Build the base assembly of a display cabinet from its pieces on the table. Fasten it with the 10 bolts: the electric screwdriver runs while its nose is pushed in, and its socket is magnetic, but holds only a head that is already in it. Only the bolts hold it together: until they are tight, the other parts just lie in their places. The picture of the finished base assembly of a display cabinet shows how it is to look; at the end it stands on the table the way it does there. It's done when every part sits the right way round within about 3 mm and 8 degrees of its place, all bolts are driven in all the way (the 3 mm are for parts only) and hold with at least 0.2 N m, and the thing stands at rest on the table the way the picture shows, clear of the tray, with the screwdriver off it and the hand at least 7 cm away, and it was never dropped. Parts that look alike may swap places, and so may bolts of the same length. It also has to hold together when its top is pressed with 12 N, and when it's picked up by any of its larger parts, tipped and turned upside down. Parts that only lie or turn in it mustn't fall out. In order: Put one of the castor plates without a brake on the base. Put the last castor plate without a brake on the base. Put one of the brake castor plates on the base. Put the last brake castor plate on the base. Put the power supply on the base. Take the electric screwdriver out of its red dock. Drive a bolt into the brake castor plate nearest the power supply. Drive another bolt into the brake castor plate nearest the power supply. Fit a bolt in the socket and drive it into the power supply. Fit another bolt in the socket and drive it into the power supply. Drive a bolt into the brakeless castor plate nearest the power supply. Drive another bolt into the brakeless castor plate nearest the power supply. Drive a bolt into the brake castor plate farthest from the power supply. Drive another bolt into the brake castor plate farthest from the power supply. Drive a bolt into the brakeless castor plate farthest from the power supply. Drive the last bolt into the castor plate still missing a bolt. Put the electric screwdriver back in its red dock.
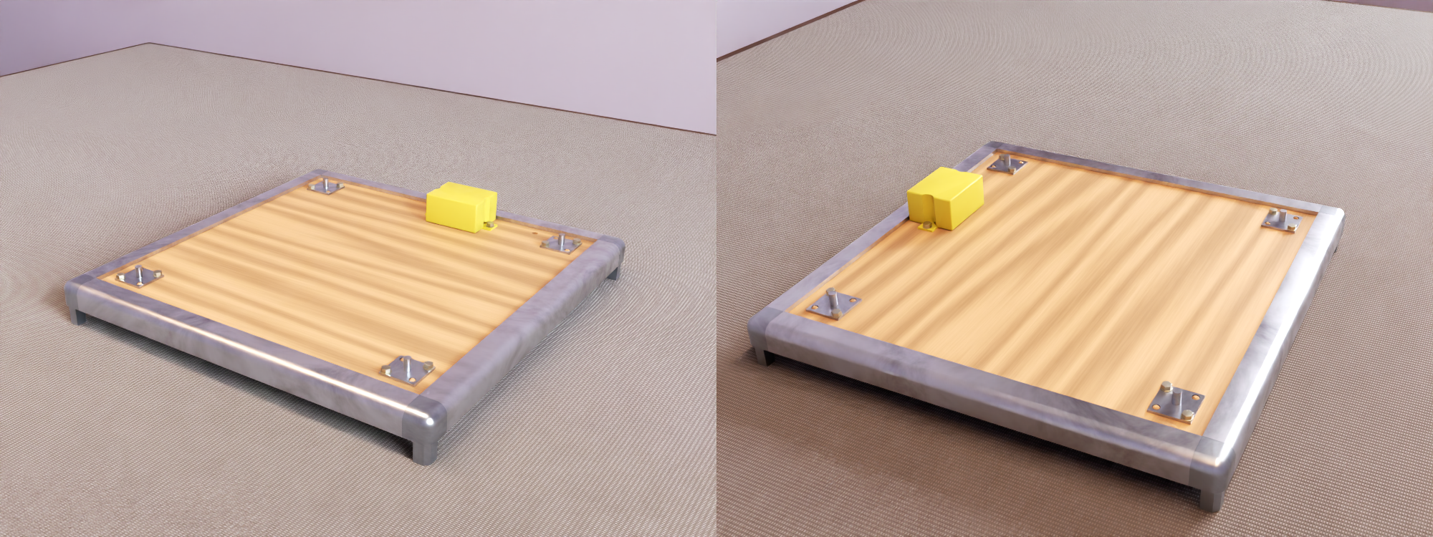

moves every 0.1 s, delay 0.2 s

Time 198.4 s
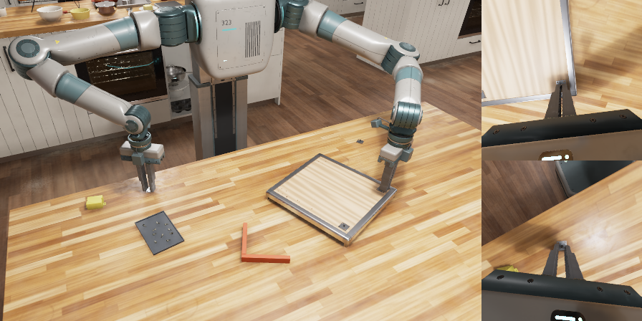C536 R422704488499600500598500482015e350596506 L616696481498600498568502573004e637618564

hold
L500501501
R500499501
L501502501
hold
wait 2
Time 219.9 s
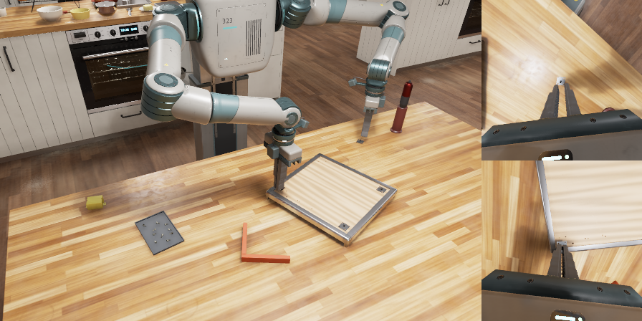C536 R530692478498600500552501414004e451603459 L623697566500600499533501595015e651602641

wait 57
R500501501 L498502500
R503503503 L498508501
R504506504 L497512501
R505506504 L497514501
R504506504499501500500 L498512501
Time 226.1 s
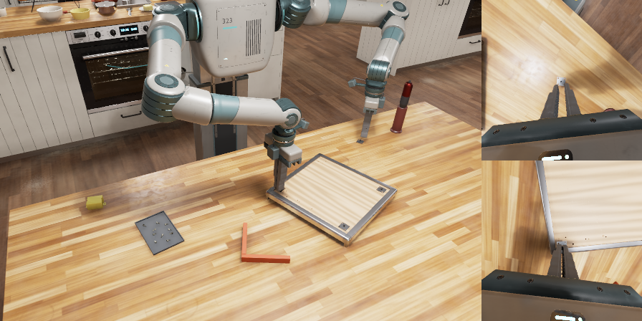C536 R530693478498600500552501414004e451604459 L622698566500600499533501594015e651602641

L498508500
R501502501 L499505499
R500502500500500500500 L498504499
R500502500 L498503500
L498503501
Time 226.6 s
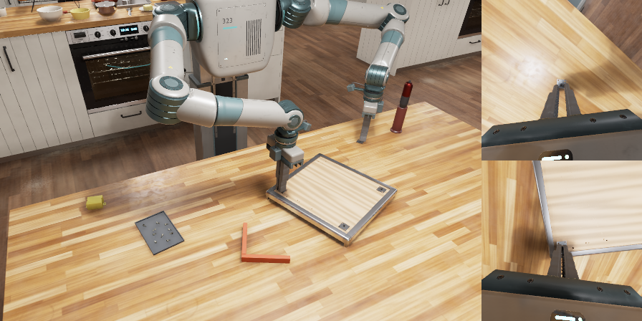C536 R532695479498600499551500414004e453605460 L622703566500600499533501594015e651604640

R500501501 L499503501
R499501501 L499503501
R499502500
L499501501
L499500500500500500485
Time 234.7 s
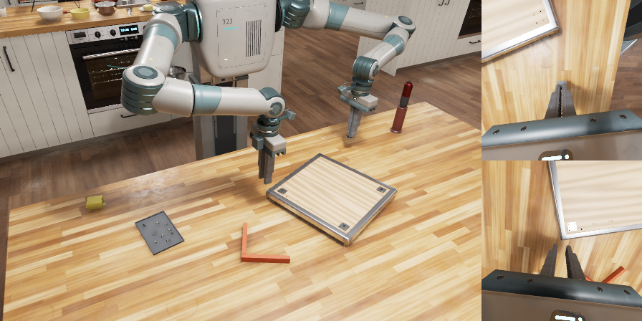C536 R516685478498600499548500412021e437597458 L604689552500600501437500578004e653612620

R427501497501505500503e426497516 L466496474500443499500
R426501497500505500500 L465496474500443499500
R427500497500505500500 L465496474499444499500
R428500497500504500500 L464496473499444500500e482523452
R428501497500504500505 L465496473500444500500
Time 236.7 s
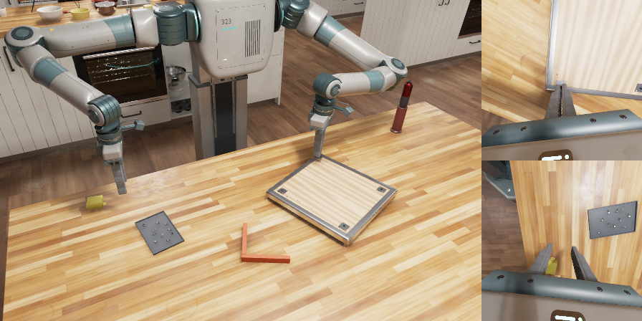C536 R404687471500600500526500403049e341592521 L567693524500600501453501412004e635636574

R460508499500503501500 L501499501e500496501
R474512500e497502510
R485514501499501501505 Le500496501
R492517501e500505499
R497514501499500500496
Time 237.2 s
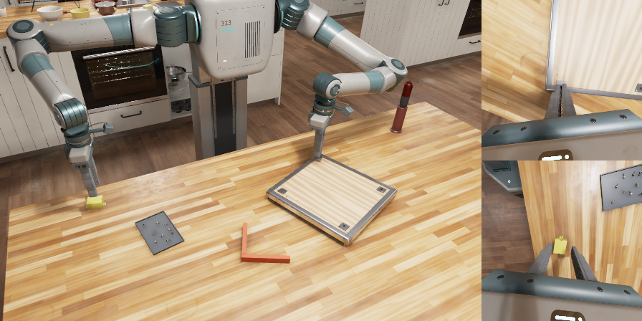C536 R384689470500600501521501402049e337591534 L567693524500600501453500412004e635636574

R499510502
hold
hold
hold
hold
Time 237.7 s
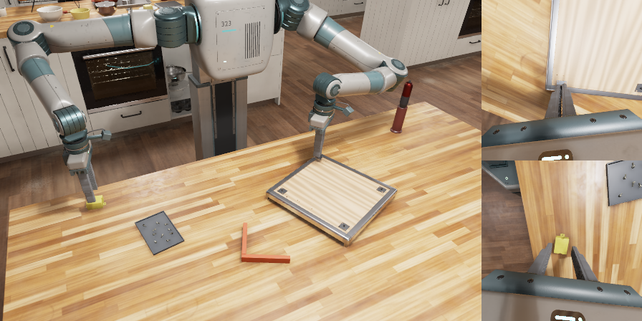C536 R382695470500600500521500402050e337592534 L567693524500600501453500412004e636637574

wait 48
R500500501 L501500501
R501504501 L504502500501500501500
R501510501 L507503499
R501513501500501501500 L509505497
R500513501 L509505497
R500510501 L507504498
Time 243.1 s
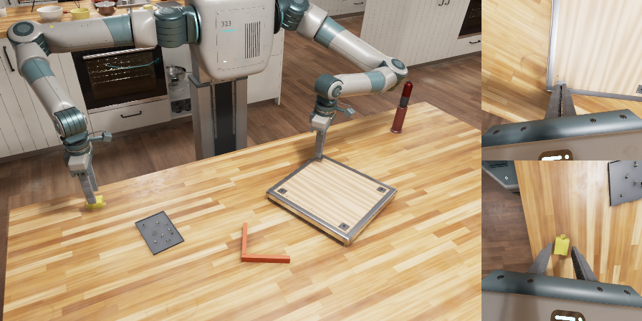C536 R382697471500600500521500402050e337592533 L569694523499600502453501412004e636637575

R500506502 L505503499
R501503501500500500500 L502502500
R500502501 L502502500
R500502501 L501503500
R501502501
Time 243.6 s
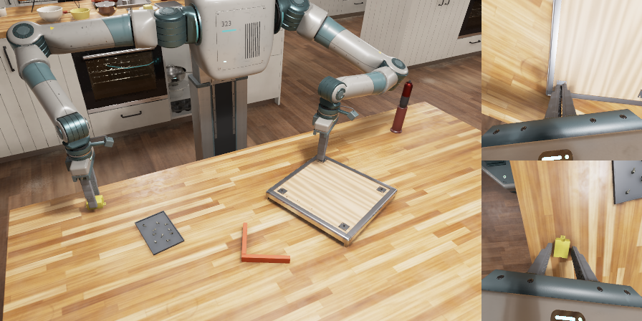C536 R382700471499600500520500402050e338593531 L571696522499600502453501412004e637637576

R501502501 L501502501
R501502501 L501502501
hold
R500500501500500500460 L501501501
R500499501500500500460
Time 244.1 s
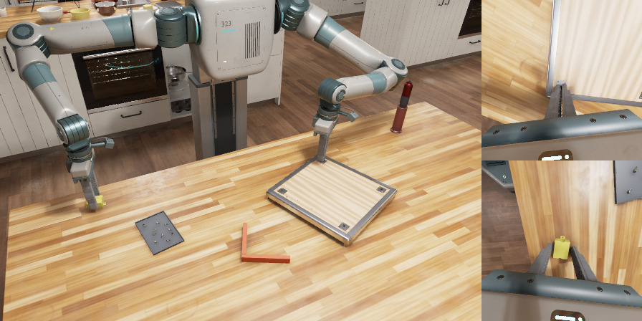C536 R382702471499600501520501402050e338593530 L571697522499600502453501412004e636637576

R500499501500500500460 L501501502
R500499501500500500490 L500501502
R500499501500500500490
R500499501500500500490 L500501501
hold
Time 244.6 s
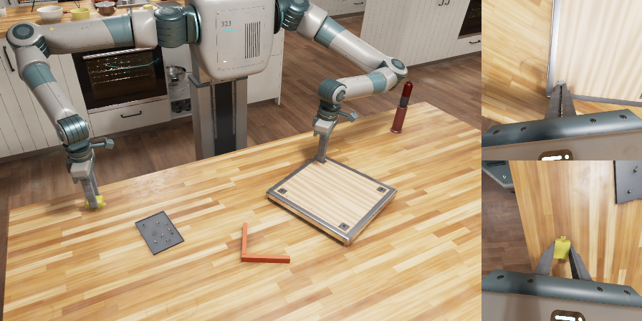C536 R382702471499600501520501402036e338593530 L571697522499600502453501412004e637637577

hold
hold
hold
hold
R501499501
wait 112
R500497501 L500501501500500501514
R500491501 L500501501500500501509
R501481501
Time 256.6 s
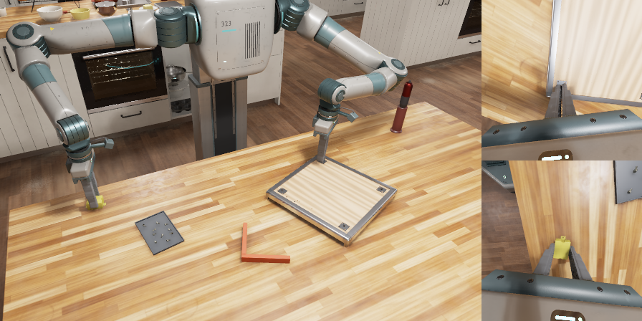C536 R382702471500600501520501402036e338593530 L571697522499600502453501412004e636637576

R502468501
R508461501500497500500 L501497501
R523465500500491500500 L500491501
R540473499500485500500 L500482501
R557484498500479500500 L500471501
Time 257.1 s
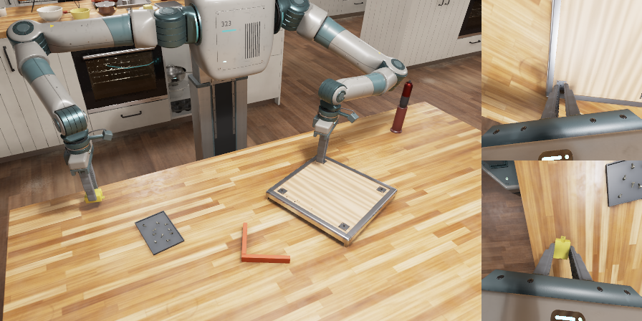C536 R383693471500600500522500402036e337592533 L571697522498600502453501412013e636638577

R567491497500476500500 L505462504499498500500
R572495497500474500500 L515456512499494500500
R573496499500474500500 L527453521498489501500
R573496499500473500500 L537453529498485502500
R574496499500473500500e538507439 L542455534497483503500
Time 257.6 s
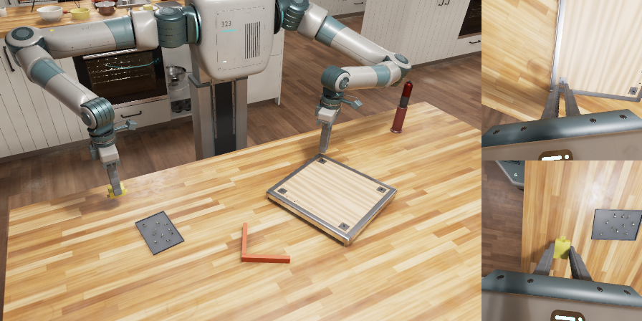C536 R405688469499600500548501412036e342593521 L573685523498600501456500410013e638633576

R573496497500473500500 L545456536497481504500
R573497496500474500500e547505438 L546457536497481504500
R572498497500474500500 L546459535497480504500
R573497498500473499500 L546461535497480504500
R573495498500473499500e559503445 L547463536498480504500
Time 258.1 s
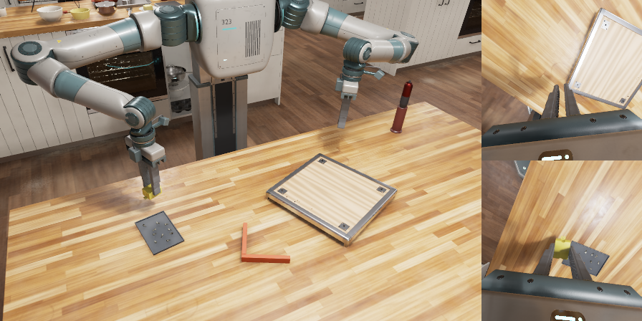C536 R434687468499600500576501435036e356596498 L589668536495600495479494403013e649619597

R574496499500473499500 L548465537498479505500e506459579
R573496498500473500500 L549468538498479505500
R573496497500473500500 L550469537497478505500
R573497496500473500500 L551474538497478505500
R573498496500474499500 L552476539498478506500
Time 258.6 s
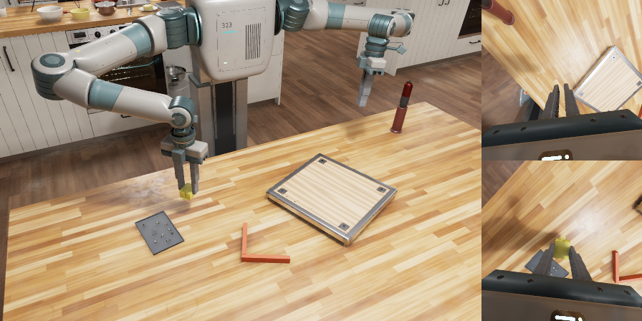C536 R462686467499600500594501466036e378597477 L608654549491599490507491401013e654605627

R573498496500474499500 L553478540498478506500
R574498497500474499500 L552480541498477507504
R574498496500473499500 L551484541498477507500
R574497496500473499500 L551487541498477507513
R573497496499473499500 L553492541499477507500
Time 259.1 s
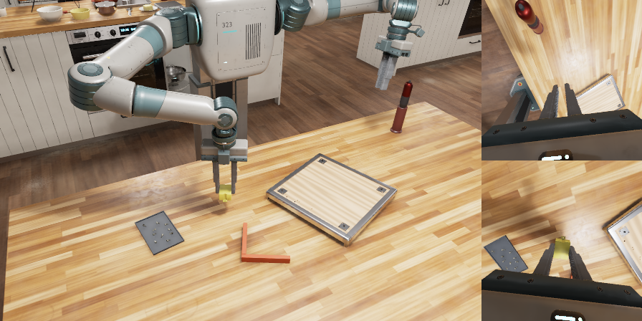C536 R491685465499600500600501501036e406598463 L628645564486598484537490408017e647589658

R572496497499473499500 L554495541499477507513
R571496498499473499500 L555498542499477508500
R570496497500473499500 L555501542499477508512
R570497497500474500500e572499503 L554503541499477508500
R570498497500474500500 L551504538500479507506e491494511
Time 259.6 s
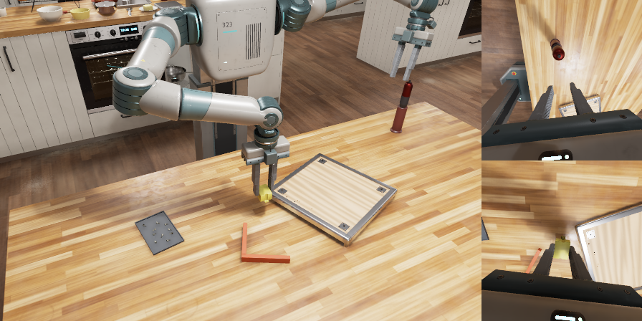C536 R520684463499600500593501537036e434599458 L650643580482596477564494423054e636578676

R567499496499475499500 L542503532500482506500
R560502497499478499500 L530503524500487504500
R545504498499484499500 L517500515500492502500
R529506499500489499500
R516509499 L501499503
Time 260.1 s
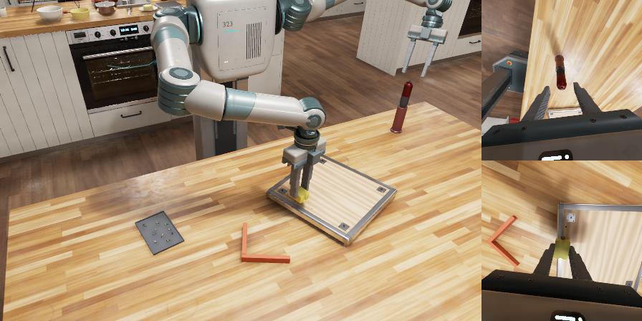C536 R546684462498600500575501566036e461600460 L667645592479593471581500442061e631574681

R508511499500496499500
R504513499
R502513500
R500509501
hold
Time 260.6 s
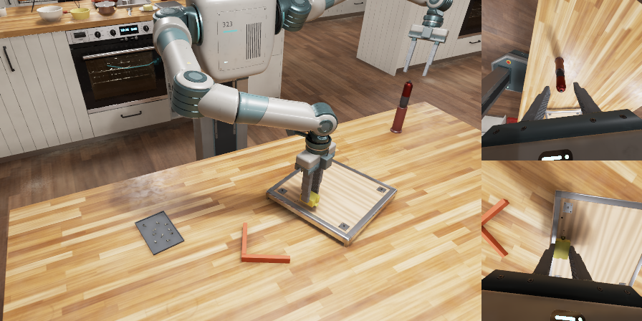C536 R552688462499600500570501571036e469603462 L669645593480593471582500443061e631574682

hold
hold
hold
R499499500
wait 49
R498500501
R495502504e500498500
R492504506
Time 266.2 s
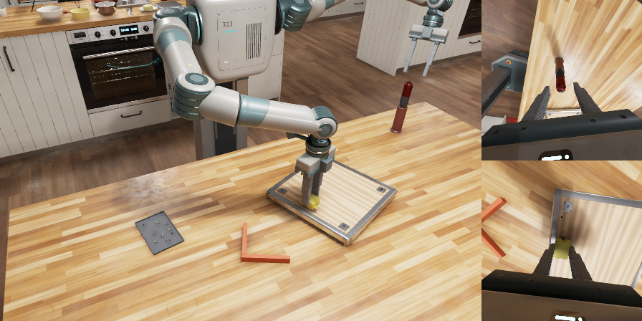C536 R552690462499600500570501572036e469604463 L669645593480593471582500443061e631574682

R490504507
R491504507
R493503505
R496502503
R498502502
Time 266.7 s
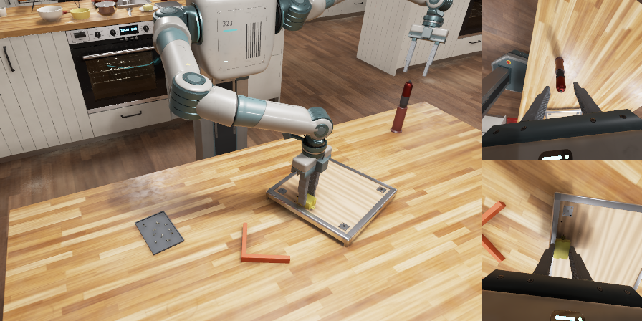C536 R550692463499600500570501571036e468604462 L669645593480593471582500443061e631574682

R498502501
R499502501
R499502501
hold
R499501501
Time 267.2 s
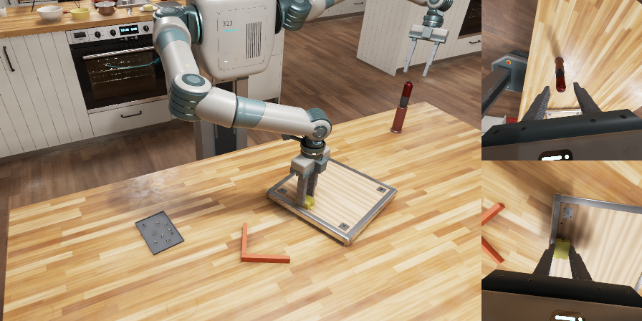C536 R549693464499600500570501572036e467605462 L669645593480593471582500443061e631574682

R499502500
hold
R499502501
hold
R498502501
hold
R498503501
R499503501
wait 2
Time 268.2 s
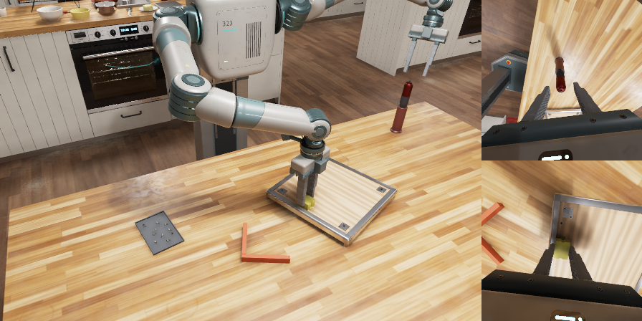C536 R549694464499600500570501572036e467605462 L669645593480593471582500443061e631574682

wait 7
R499502501
R499499502
R498500502
R498501502
R498502502500500500500
R499502502
R499502501
hold
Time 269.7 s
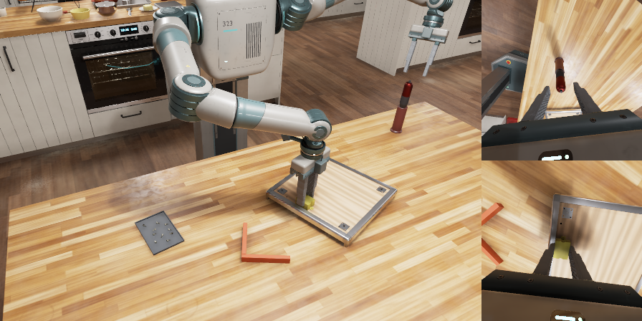C536 R549694464499600500570501572036e467605462 L669645593480593471582500443061e631574682

hold
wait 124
R499502501500500500514 L498502500500500500496
R499502501500500500509 L495512497
L492524493500500500496
L488535489e508509492
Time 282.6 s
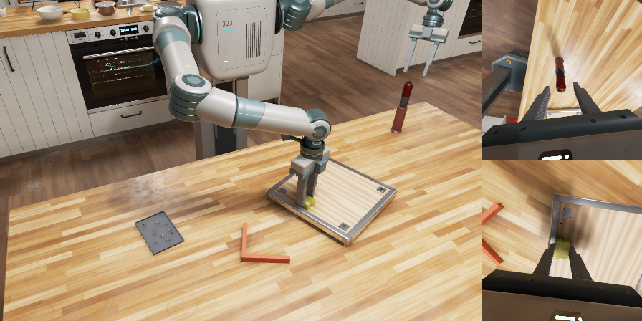C536 R549694464499600499570501572036e467605462 L669645593480593471582500443060e631574682

R498496501 L486542487500500500495
R498489501 L486545486
R498480500 L488543487
R496468499500501500500 L489535489
R489464497499503500496 L492525493
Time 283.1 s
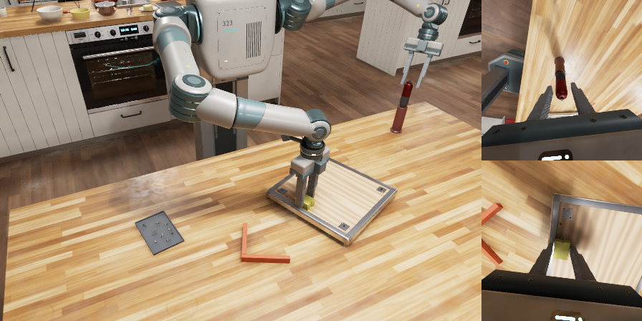C536 R549694465499600500570501572045e467605462 L665658589479593471582501443047e633576679

R471473492498508501500 L494517495
R453486487497513501497 L495512497500500500497
R439498482496517501500 L496509497
R432504480495519501496 L497507497
R429506480495520501500 L498505498
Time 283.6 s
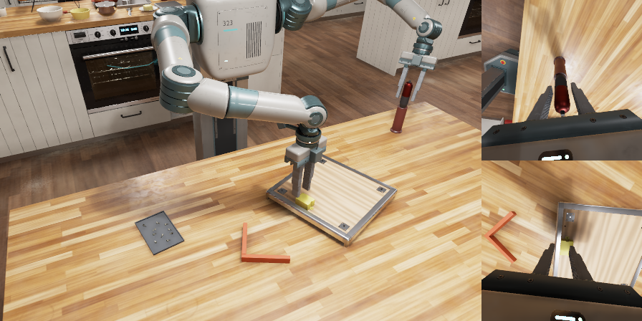C536 R543684463499600498574503567038e460598460 L663669586479593471582501443045e636578676

R428507481494521501496 L499502499500500499460
R428507481494521500500 L500500501500500499460
R428507480494521500497 L500500501500500499490
R429508479494521500500 L500500501500500500490
R429508479494521500496e440499509 L500500500500500500490
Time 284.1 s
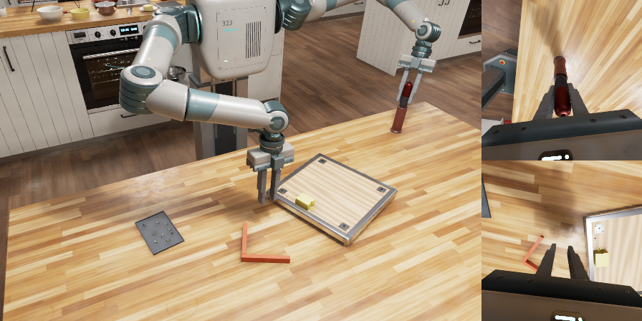C536 R517686455497600491589507544030e436598458 L662671585479593471582501443032e636579675

R429507480494520499500
R429506480494520499496
R428506481494520498500
R428507482494521498497 L500500500500500499500
R428507482494521498500
